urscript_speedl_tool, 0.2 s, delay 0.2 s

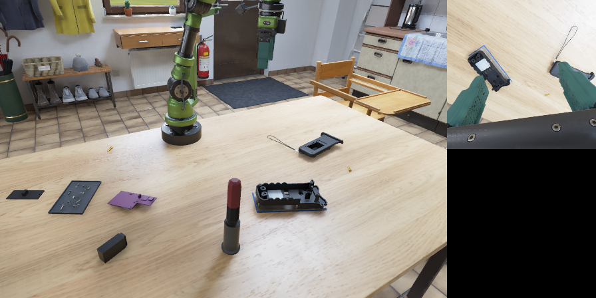R 132 203 862, 1 100 1, 28 -1 96, 94. Camera 584, 2 52 86, 100 -3 0

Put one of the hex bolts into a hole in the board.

speedl(in_tool([0.063, -0.073, 0.044, 0.00, 0.00, 0.47]), a=5)
rq_move(0)
